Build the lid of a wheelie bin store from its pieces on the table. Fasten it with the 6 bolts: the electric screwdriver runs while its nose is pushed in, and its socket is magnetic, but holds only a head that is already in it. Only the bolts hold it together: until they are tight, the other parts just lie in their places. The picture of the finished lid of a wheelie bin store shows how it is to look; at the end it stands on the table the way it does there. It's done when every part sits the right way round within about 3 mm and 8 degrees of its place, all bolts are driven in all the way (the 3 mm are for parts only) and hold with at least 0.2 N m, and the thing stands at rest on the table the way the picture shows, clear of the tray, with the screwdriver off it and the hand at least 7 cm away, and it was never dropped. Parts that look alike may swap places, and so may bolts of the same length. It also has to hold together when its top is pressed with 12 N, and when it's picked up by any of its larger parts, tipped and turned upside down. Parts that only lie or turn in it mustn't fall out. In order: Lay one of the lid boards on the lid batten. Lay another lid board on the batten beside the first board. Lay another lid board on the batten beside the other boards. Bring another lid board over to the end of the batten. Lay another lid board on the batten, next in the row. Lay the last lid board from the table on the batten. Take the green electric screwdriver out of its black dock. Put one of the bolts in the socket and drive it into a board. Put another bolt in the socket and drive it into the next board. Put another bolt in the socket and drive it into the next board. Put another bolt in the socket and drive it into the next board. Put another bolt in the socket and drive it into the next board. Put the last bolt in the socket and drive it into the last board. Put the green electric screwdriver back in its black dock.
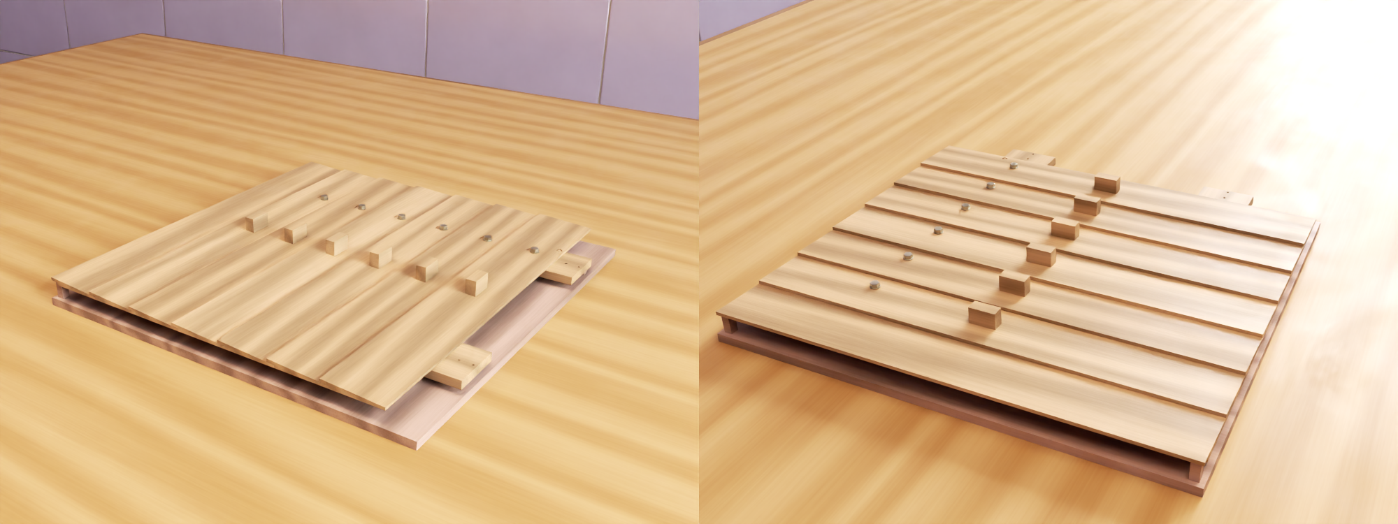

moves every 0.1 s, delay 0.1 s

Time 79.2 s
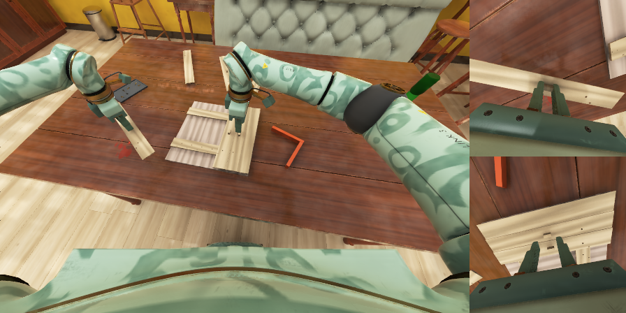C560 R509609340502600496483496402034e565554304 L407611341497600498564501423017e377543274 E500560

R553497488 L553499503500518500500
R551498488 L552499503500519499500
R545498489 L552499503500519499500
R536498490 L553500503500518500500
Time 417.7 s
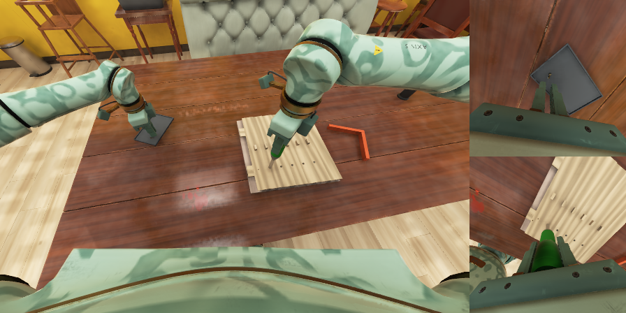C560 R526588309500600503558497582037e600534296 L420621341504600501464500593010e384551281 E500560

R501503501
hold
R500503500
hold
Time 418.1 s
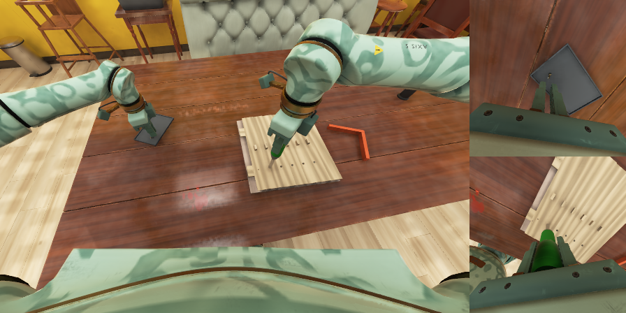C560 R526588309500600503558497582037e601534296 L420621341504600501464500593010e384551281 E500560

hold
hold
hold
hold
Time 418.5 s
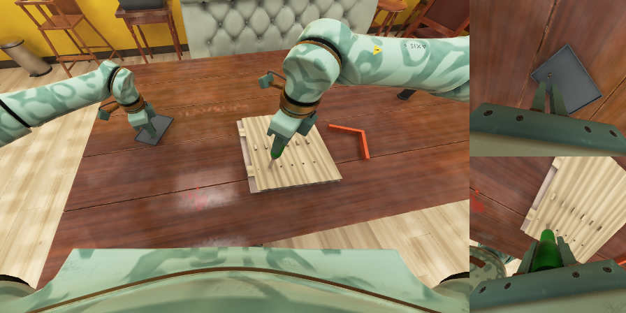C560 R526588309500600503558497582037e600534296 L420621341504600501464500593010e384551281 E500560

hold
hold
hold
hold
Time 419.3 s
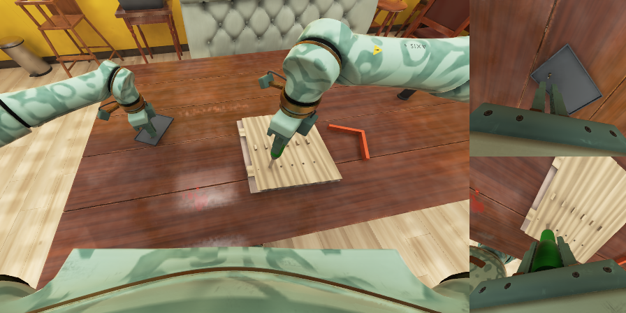C560 R526588309500600503558497582037e600534296 L420621341504600501464500593010e384551281 E500560

hold
hold
hold
hold
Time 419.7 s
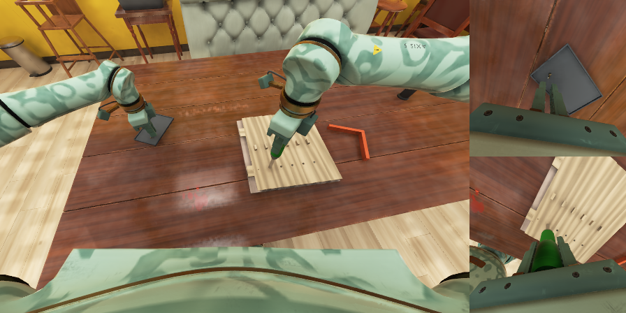C560 R526588309500600503558497582037e600534296 L420621341504600501464500593010e384551281 E500560

hold
hold
hold
hold
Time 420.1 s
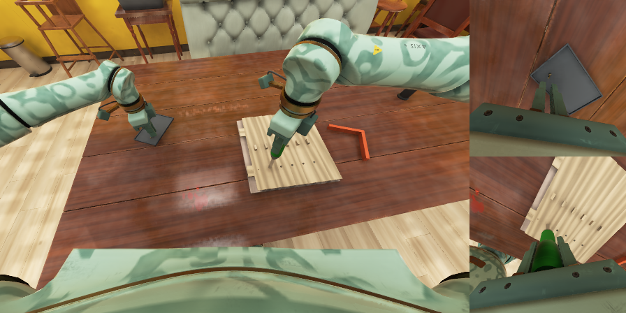C560 R526588309500600503558497582037e600534296 L420621341504600501464500593010e384551281 E500560

hold
hold
hold
Re500488500
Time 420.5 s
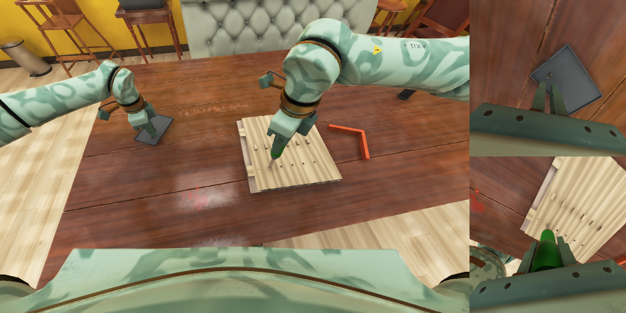C560 R526588309500600503558497582037e600534296 L420621341504600501464500593010e384551281 E500560

hold
R501503500
hold
hold
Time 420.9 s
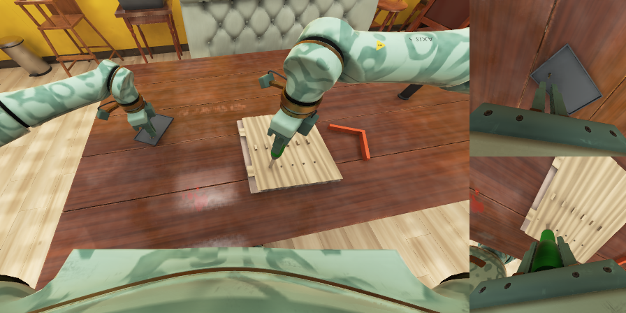C560 R526587308500600503558497582037e600530296 L420620341504600501464500593010e384550281 E500560

R501503500
hold
hold
R500503501
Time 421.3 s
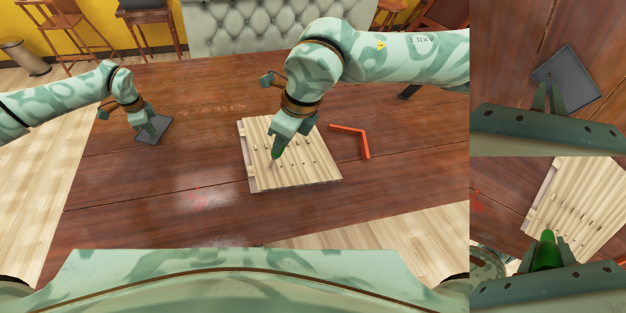C560 R526587309500600504558497582037e601530296 L420620341504600501464500593010e384550281 E500560

hold
R500503500
hold
R500503499
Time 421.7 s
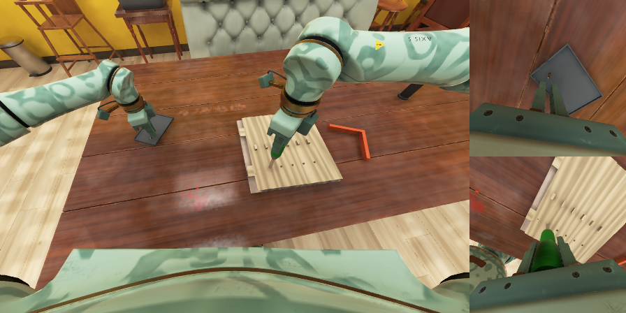C560 R526587309500600503558497582037e600530296 L420620341504600501464500593010e384550281 E500560

hold
hold
R500503499
R501503499
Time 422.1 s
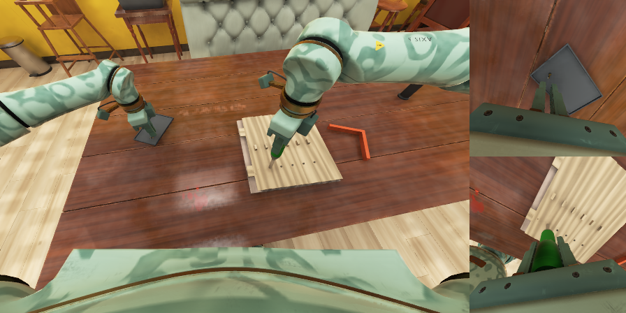C560 R526587308500600503558497582037e600530296 L420620341504600501464500593010e384550281 E500560

hold
hold
R500503501
hold
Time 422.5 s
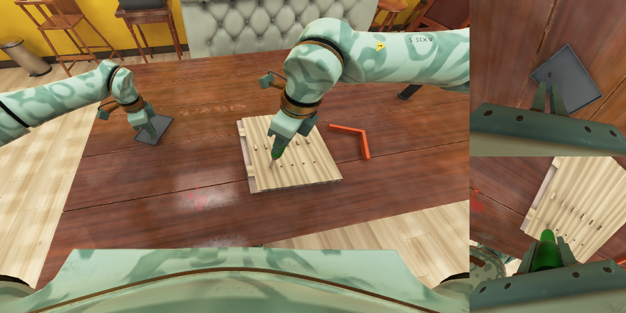C560 R526587308500600504558497582037e600530296 L420620341504600501464500593010e384550281 E500560

hold
hold
hold
hold
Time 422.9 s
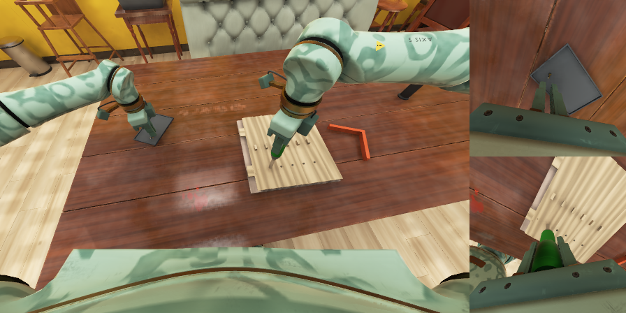C560 R526587308500600504558497582037e600530296 L420620341504600501464500593010e384550281 E500560

hold
hold
hold
hold
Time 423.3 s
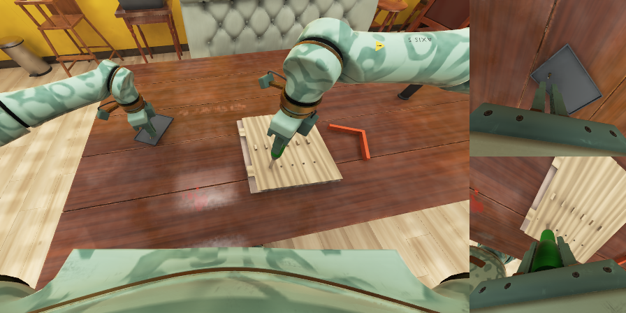C560 R526588308500600504558497582037e600530296 L420620341504600501464500593010e384550281 E500560

hold
R500503500
hold
hold
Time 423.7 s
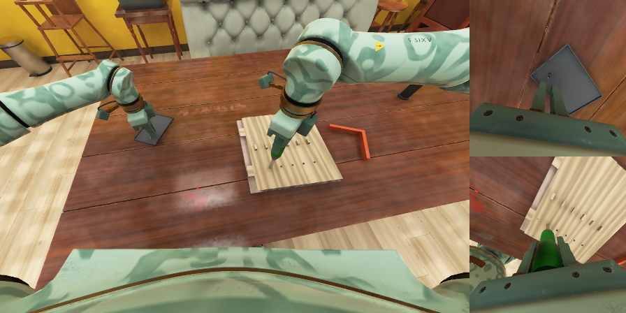C560 R526588308500600503558497582037e600530296 L420620341504600501464500593010e384550281 E500560

hold
hold
R500503500
hold
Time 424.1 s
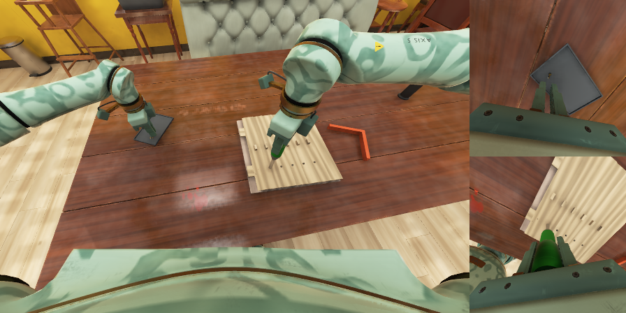C560 R526588308500600503558497582037e600530296 L420620341504600501464500593010e384550281 E500560

hold
hold
hold
R500503500
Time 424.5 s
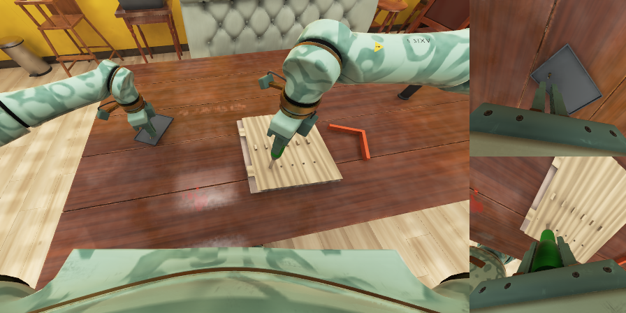C560 R526588308500600503558497582037e600530296 L420620341504600501464500593010e384550281 E500560

hold
hold
hold
hold
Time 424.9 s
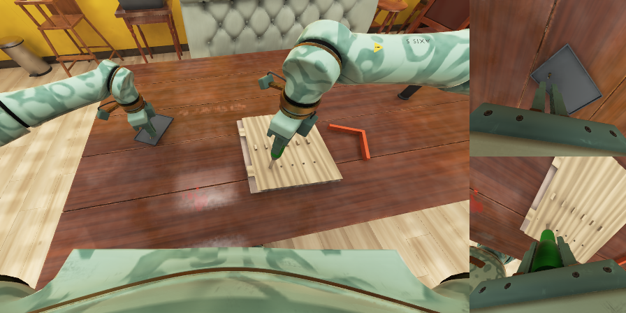C560 R526588308500600503558497582037e600530296 L420620341504600501464500593010e384550281 E500560

R500503500
hold
hold
hold
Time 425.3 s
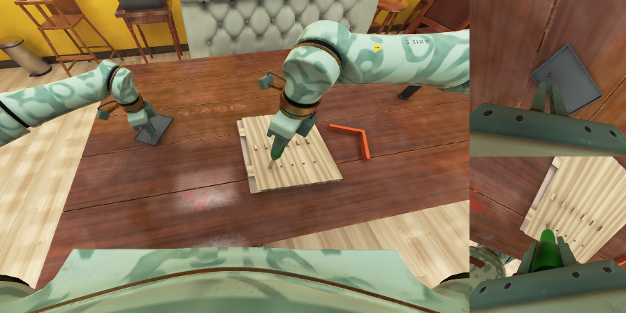C560 R526588308500600503558497582037e600530296 L420620341504600501464500593010e384550281 E500560

hold
hold
hold
hold
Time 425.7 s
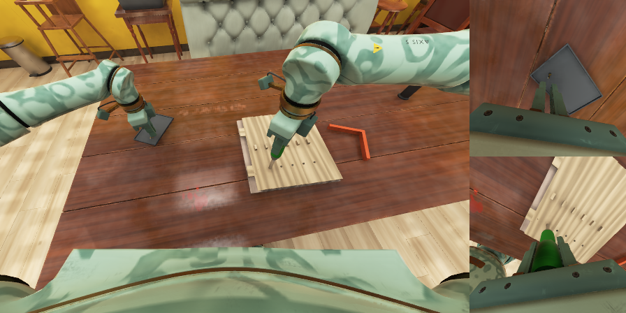C560 R526588308500600503557497582037e600530296 L420620341504600501464500593010e384550281 E500560

hold
Re500497499 Le500496500
R500501500
R500499500501498500500
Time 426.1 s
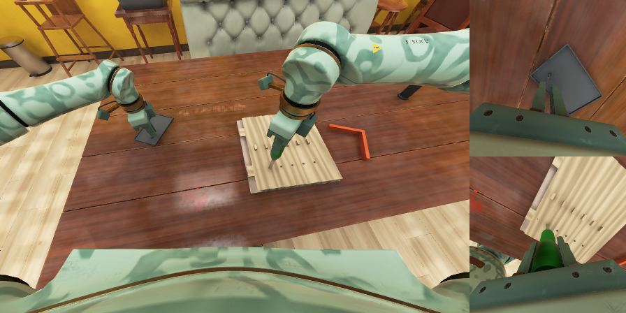C560 R526589309500600503558497582037e600530296 L420620341504600501464500593010e384550281 E500560

R501497500
R501496500500498500500
R501493499
R500491499501499500500
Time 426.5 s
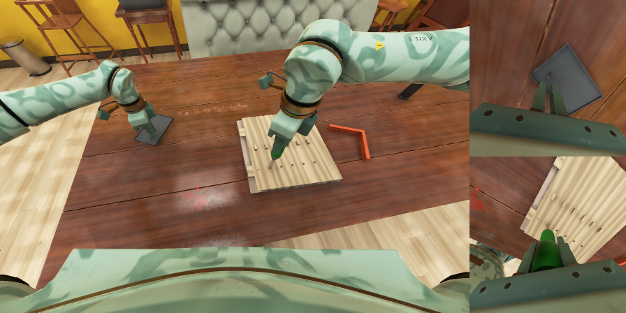C560 R526588308500600503555498583037e600529295 L420621341504600501464500593010e384550281 E500560

R500492499
hold
hold
hold
hold
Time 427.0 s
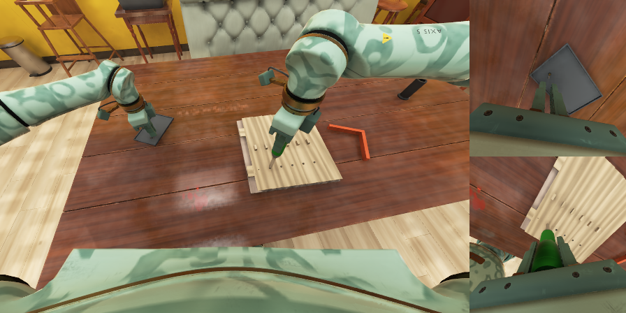C560 R526586308500600504555497584037e600528295 L420621341504600501464500593010e384550281 E500560

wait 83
L500501499
L498505498501501500500
L497509497501502500500
L497511497501502500500
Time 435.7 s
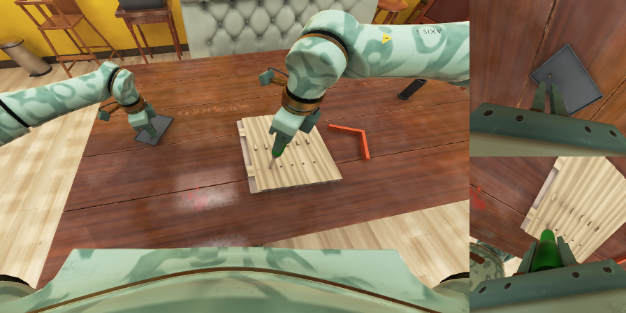C560 R526586308500600504555497584037e600528295 L420622341504600501465500594010e384550281 E500560

L497510498500502500500
L498507499500501500500
L500503499
hold
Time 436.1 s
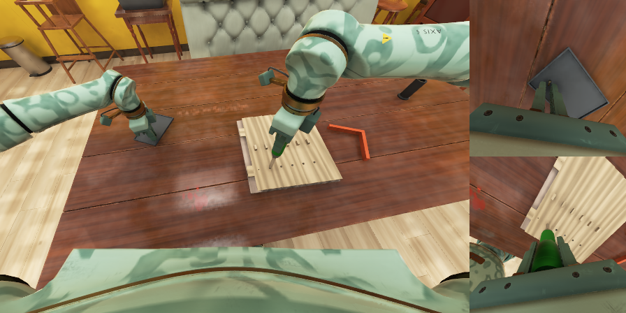C560 R526586308500600504555497584037e600528295 L419626340504600502467500594010e384552280 E500560

hold
L500501499500500500490
hold
L500501500
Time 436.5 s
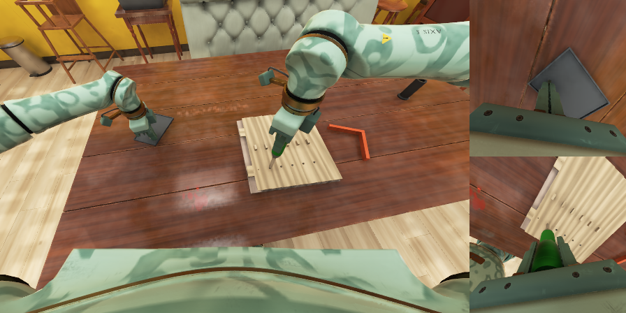C560 R526586308500600504555497584037e600528295 L419626340504600502467499594001e384552280 E500560

hold
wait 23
R499498500 L500500500
R499495501500501499500 L500497500
R497489502500504499500 L501493500500501499500
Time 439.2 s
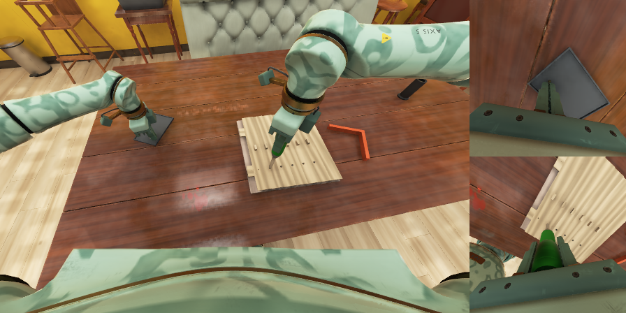C560 R526585309500600504555497583037e600528295 L419626340504600502467500594002e384552280 E500560

R493482507500509500500 L503486499500504498500
R489475513500516500500 L505481499501509497500
R484468520500524500500 L510479499501516494500
R478463526500530500500 L516479499502523491500
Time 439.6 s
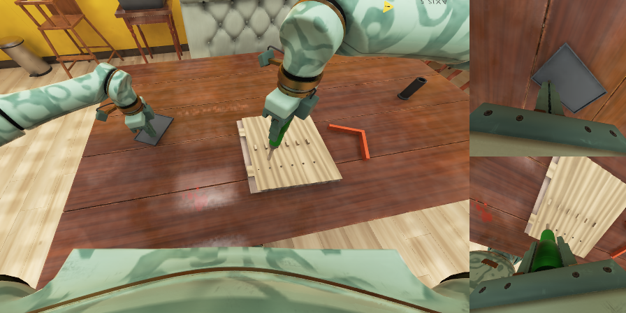C560 R523577313501600503569497572037e597524297 L421620340507600502476500597002e382550279 E500560

R475462528500534500500 L522481498503529488500
R473464527501535500500 L526483498505533487500
R474470527501533500500 L528487498507534486500
R477477525501528500500 L530491498509534486500
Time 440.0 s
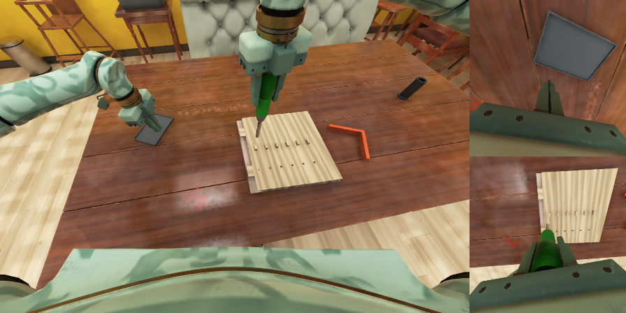C560 R514562326503600502595497530037e584517301 L431612340525597500520494598002e381548278 E500560

R481489521501519500500 L532494497511534486500
R486500516501512500500 L532495497513534486500
R492505510 L532495497514533486500
R496505505 L532496497515531486500
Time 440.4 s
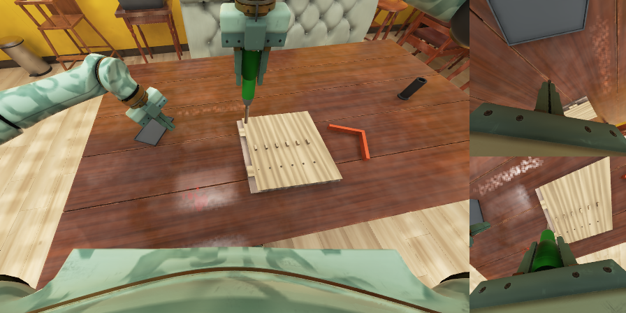C560 R507559335504600501600496504037e573514303 L445610340543590499562471573002e382550278 E500560

R499503502 L533496497518530486500
R500501500 L532495497519530486500
L533495497521529486500
L533495497522528486500
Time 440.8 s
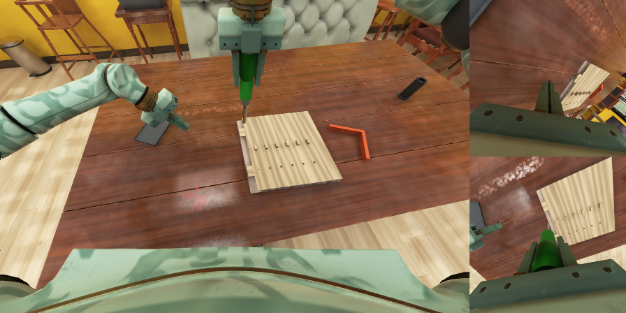C560 R506560336504600501600496504037e571515303 L460608339560580497577443528002e384555279 E500560

L532495497524527486500
L531494497525525486500
L531494496526524486500
L532494495528523486500
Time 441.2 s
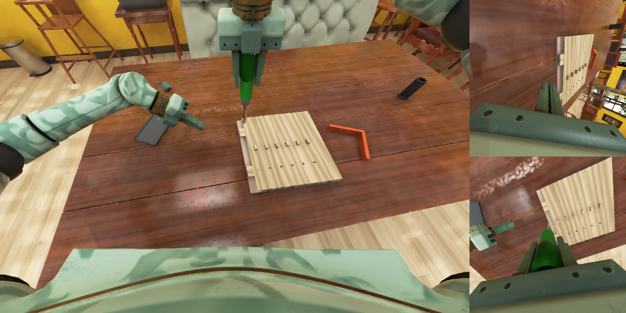C560 R506560336504600501600496504037e571515303 L475605338574568498565428476002e387561279 E500560

L532495496529521486500
L531495496530519486500
L531495497531518486500
R500498499 L531495498531517486500
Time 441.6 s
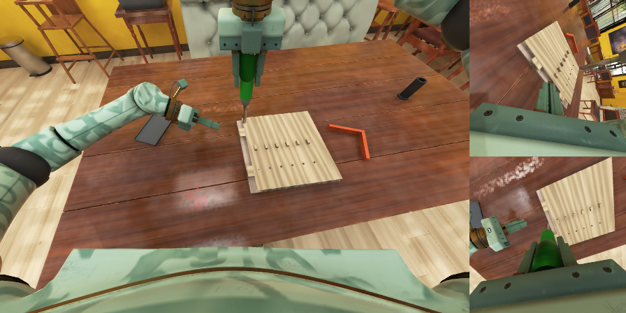C560 R506560336504600501600496504037e571515303 L488602336585553499537439429002e392570279 E500560

L531494497532515486500
L530494497533512486500
L528494496531510487500
L523495497526508490500
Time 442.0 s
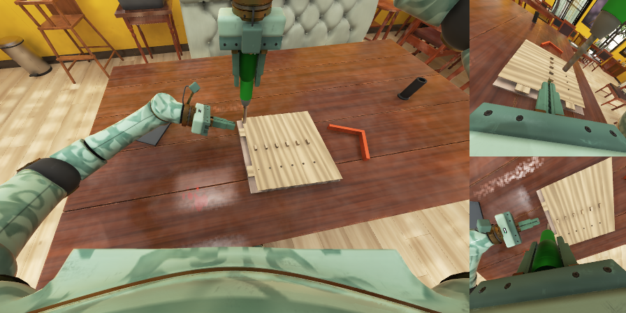C560 R506560335504600501600496504037e571515303 L502600334594535501510476403002e400580279 E500560

L516496498518505493500
L510498498511503495500
L504498498506501498500
hold
